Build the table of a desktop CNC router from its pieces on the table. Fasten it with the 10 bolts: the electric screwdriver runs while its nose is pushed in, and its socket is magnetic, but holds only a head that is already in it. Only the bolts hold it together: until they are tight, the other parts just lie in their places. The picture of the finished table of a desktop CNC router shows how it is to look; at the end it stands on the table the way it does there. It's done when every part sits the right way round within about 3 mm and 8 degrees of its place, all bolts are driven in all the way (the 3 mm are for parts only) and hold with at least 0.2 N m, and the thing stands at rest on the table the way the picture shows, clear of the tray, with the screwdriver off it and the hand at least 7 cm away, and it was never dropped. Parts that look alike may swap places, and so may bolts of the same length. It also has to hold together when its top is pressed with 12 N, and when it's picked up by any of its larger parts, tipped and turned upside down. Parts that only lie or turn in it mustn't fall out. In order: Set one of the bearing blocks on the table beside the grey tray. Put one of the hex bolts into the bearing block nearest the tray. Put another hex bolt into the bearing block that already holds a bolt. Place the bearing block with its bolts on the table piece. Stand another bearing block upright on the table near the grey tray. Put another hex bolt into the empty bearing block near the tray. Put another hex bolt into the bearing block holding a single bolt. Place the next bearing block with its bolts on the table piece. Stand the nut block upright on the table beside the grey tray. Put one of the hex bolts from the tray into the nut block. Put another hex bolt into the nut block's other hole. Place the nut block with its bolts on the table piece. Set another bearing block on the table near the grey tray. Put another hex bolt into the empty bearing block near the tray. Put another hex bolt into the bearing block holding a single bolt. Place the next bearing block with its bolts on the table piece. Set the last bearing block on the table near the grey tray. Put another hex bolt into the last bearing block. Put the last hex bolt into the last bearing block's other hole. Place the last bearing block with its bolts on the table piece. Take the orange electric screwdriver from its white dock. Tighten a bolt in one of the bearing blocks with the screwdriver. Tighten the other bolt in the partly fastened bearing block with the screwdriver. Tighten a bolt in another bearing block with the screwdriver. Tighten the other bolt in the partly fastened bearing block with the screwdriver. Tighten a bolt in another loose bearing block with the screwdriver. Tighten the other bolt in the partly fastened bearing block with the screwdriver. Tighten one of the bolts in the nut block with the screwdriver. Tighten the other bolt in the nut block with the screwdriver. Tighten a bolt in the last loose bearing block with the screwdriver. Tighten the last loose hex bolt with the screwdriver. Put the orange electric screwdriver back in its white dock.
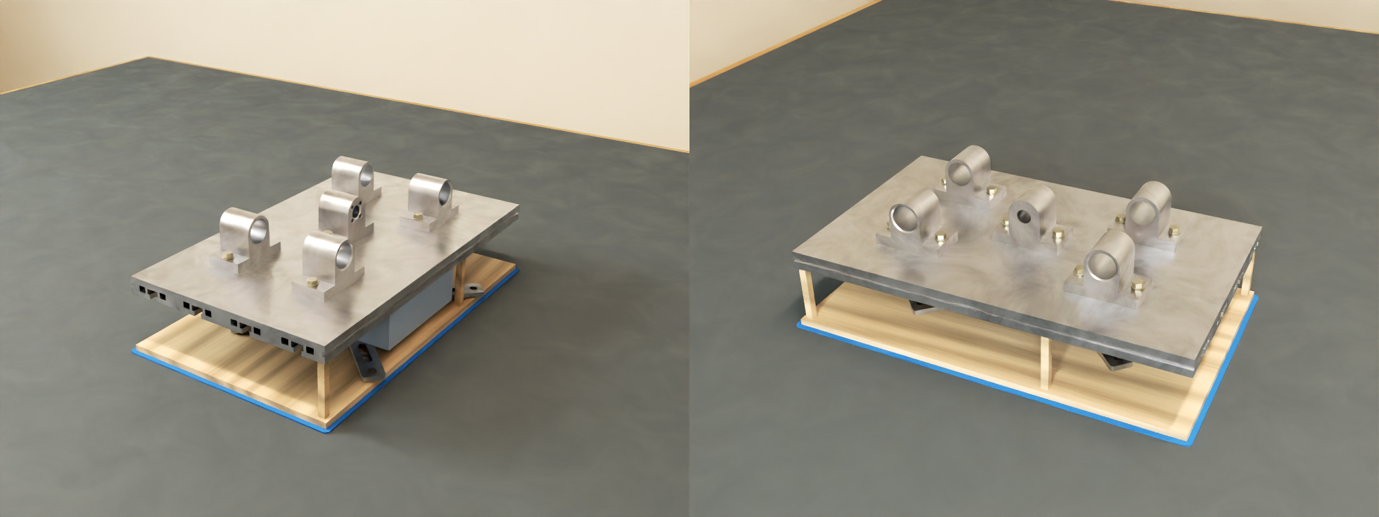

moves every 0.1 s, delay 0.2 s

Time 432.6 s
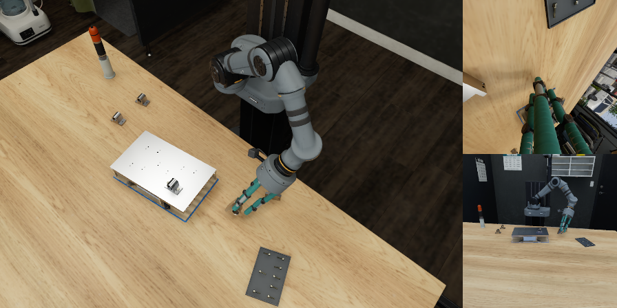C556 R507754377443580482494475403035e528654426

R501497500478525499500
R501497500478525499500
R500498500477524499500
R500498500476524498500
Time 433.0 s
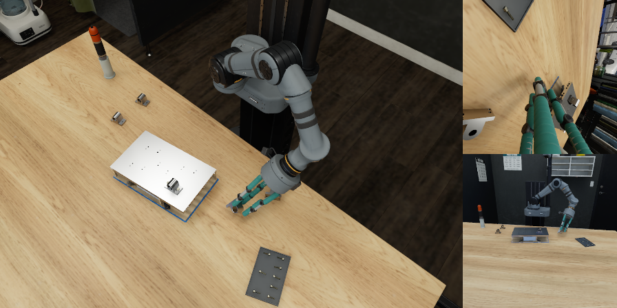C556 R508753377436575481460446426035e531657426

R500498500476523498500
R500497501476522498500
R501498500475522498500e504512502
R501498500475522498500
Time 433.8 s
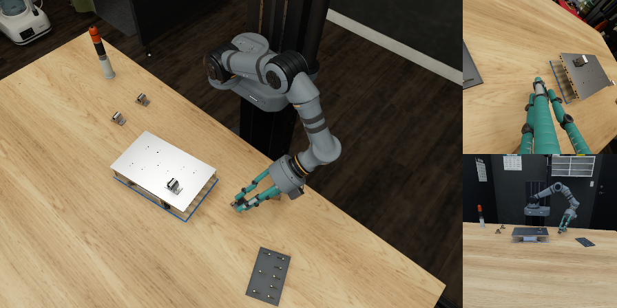C556 R508751376425562478434427518035e536666427

R502501501473519497500
R502504501475516498500
R501508501482511499500
R500509500489507499500
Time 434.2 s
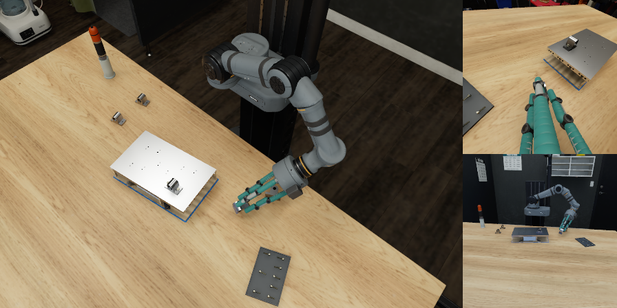C556 R509751377420555477445446563035e539672427

R500507500
R501504500
R501502500
hold
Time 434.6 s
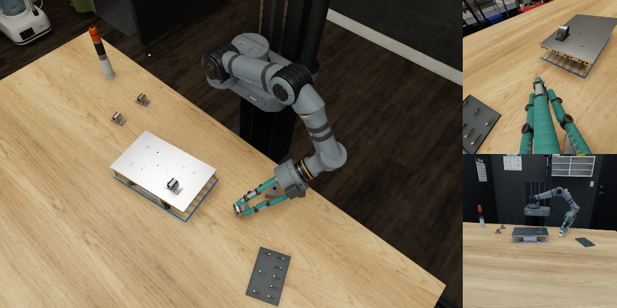C556 R509754377418552476451456575035e540675426

hold
hold
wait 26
R500501500499500500500
R500503500498500499500
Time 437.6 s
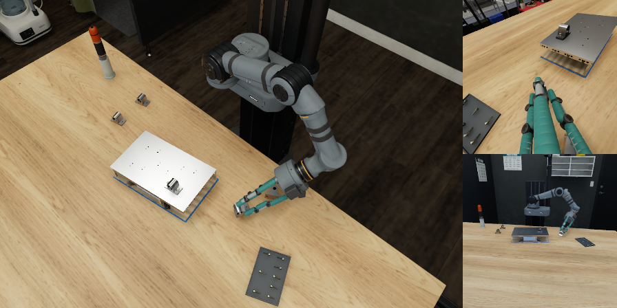C556 R509755377418553476450456575035e540675426

R500505500498501499500
R500505501
R502505501
R504504502
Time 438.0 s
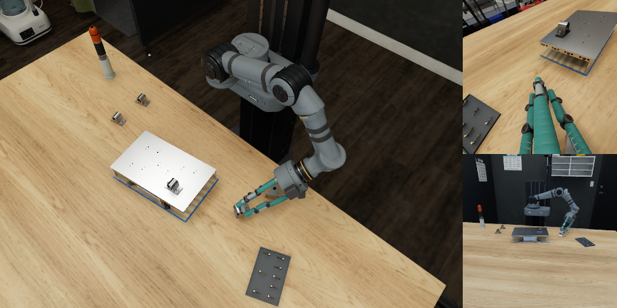C556 R509756377419553476450458576035e540676426

R505503502
R504503502
R504504501
R504505501
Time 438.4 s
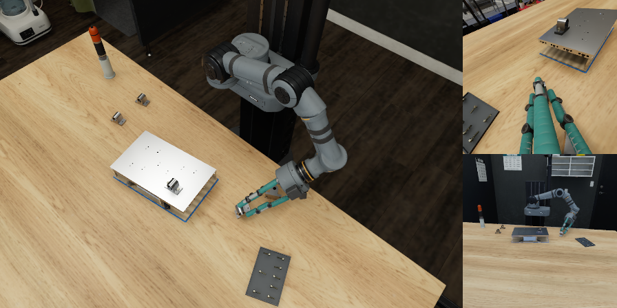C556 R511758378418553476450458576035e542678426

R503505501
R503504501
R502505501
R502504501
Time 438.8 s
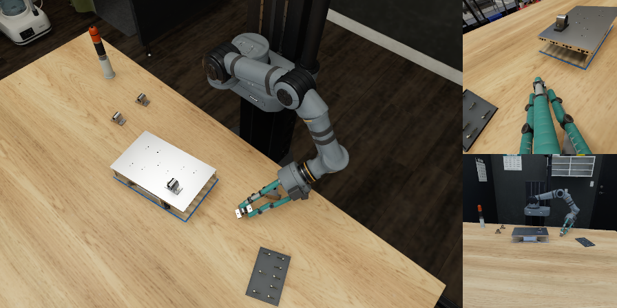C556 R512760378418553476451458576035e543680426

R501503500
hold
R500502500
R500502500
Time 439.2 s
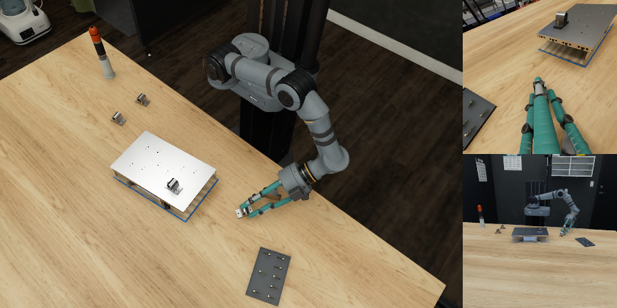C556 R513761379418553476451458576035e544681426

hold
hold
hold
hold
R500501500
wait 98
R500501500500500500514
R500500500500500500505
hold
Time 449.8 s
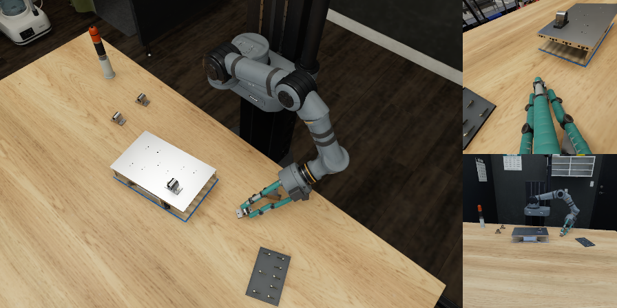C556 R513762379418553476451458576035e544681426

hold
hold
hold
R500500499500499500503
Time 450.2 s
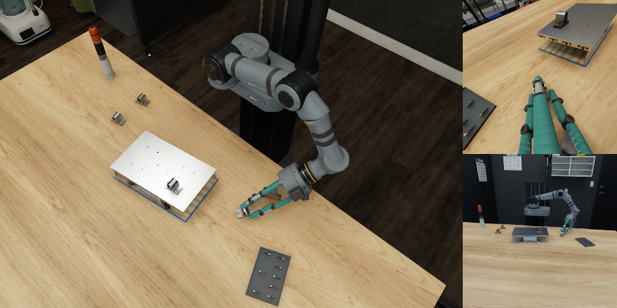C556 R513762379418553476451458576040e544681426

hold
R501500500
R502499501
R504496502
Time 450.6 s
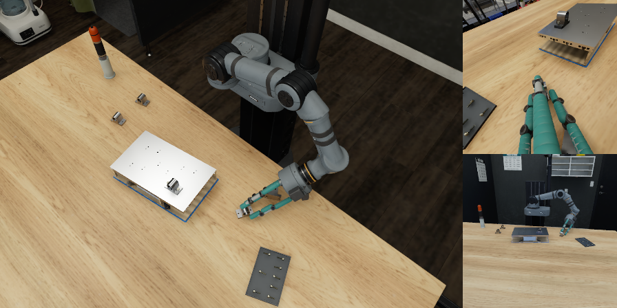C556 R513762378419553475450458576043e544681426

R508491503
R511486501503498498500
R512483490512491494500
R510482480520484491500
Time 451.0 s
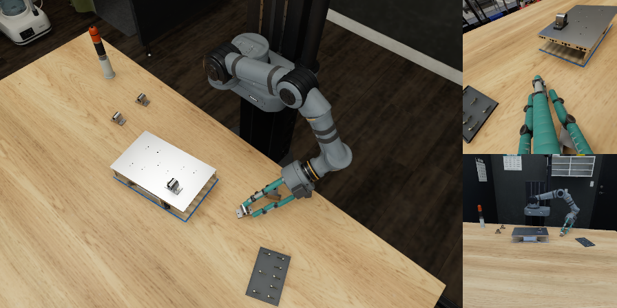C556 R516758379420554475448458574043e545677427

R507487475522479490500
R505493475522477490474
R504497477520475490500
R505498477518473489500
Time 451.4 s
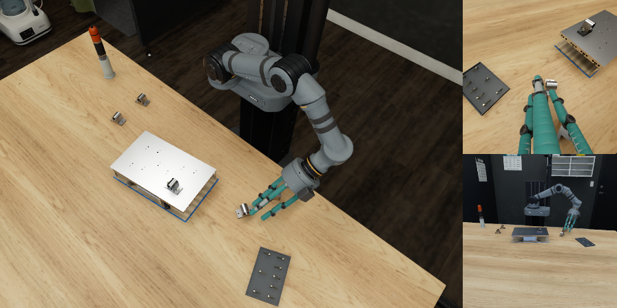C556 R520752369437573474424448540040e535665426

R504498478516472489500
R504499479514472489500
R503500479512470489500
R503499480510470489500
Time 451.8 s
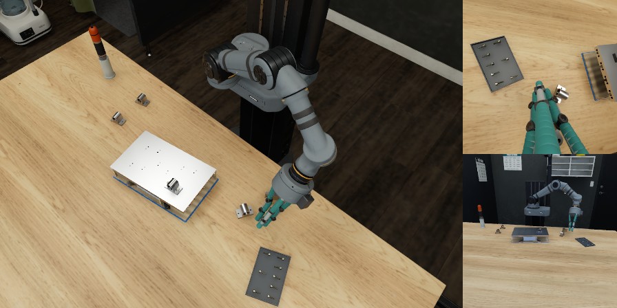C556 R522752360461588473410458493017e524659425

R503500481508470489500
R504500481506470489500
R503500482504472490500
R503501483502473490500
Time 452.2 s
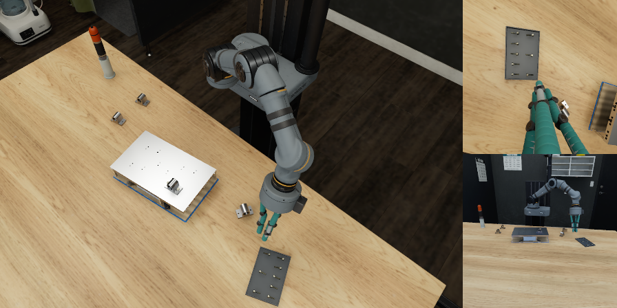C556 R523751351488596473418475449017e513656422

R504501484500473490500
R504501483498473491500
R504502482497474491500
R504503482495474490500
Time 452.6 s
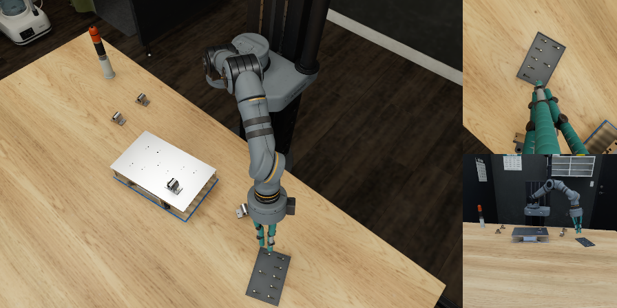C556 R524751344512596473443485420017e505660418

R504504480493473489500
R504506479492473489500
R506510477490473489500
R508515477489474489500
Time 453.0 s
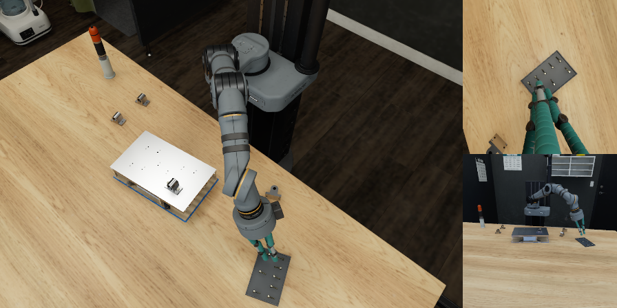C556 R526752335536590474476482404017e496671410

R506518483491482492500
R504518490494491495500
R503512496
R501506499499499499500
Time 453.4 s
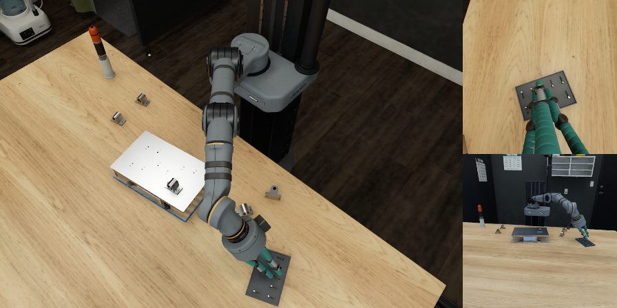C556 R528759327553581476501471404017e492688403

hold
hold
R500501500
hold
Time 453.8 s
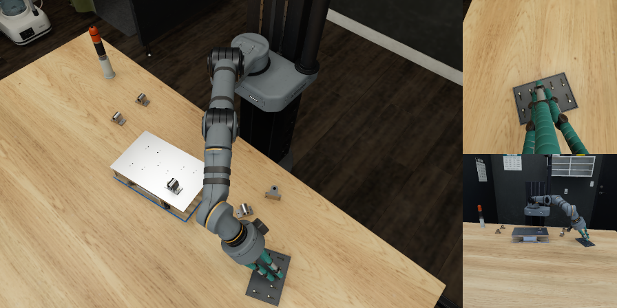C556 R528761327554581476501470404017e492689402

hold
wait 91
R501501499
R502503498500499500500
R502505498500498500500
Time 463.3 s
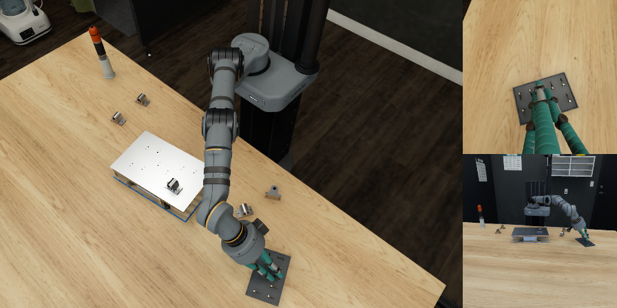C556 R528761327554581476501471404017e492690402

R501505498500498500500
R500505499
R500504500500499500497
R500503500
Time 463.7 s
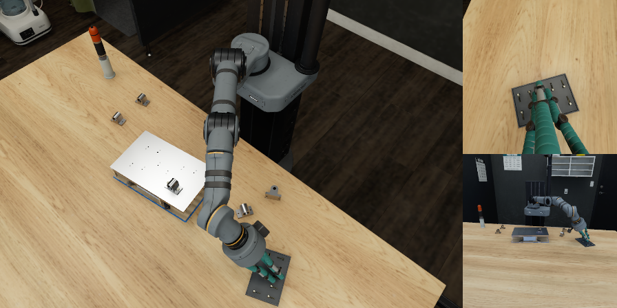C556 R529763326554581477504471404017e493693401

R500503500
hold
R499501500500500500496
hold
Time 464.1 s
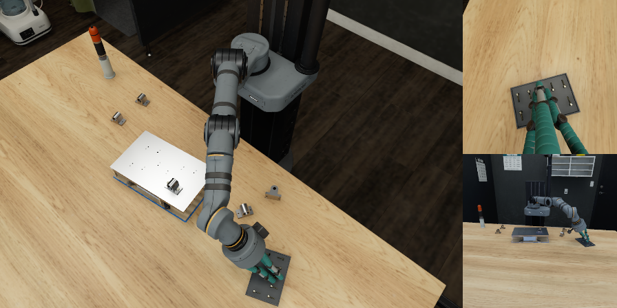C556 R529764326555581478504470405014e493694400

R500501500
hold
hold
hold
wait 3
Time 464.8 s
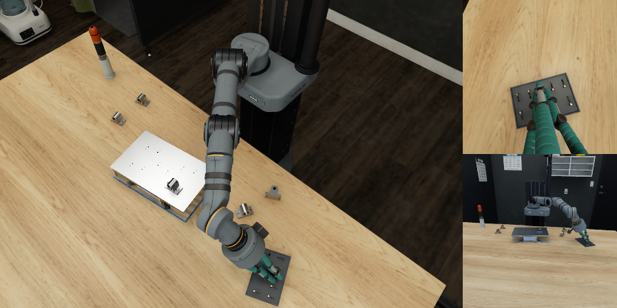C556 R529764326555581478504470405012e493694400

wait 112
R500500500
R500498500
R499492502501500502500
R499486505502500503500
R497482517505499509500
R493483532508497518500
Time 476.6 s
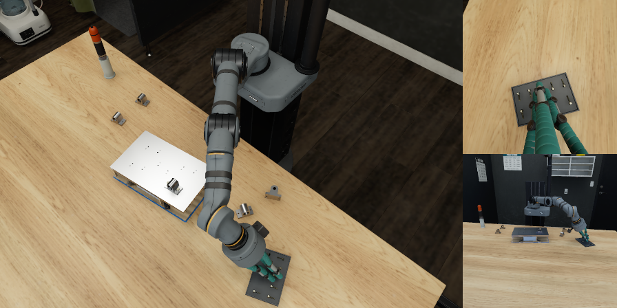C556 R529762327553582478505472404012e493692401

R493486541509495525500
R493493543509494530500
R493497542508492532500
R493498541506490533500
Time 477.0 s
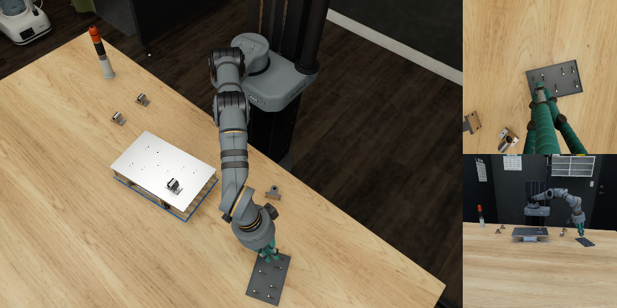C556 R526755343523597491517487402012e503673407

R492499539504488532500
R493499537502486531500
R493501536502484531500
R493502536502482530500
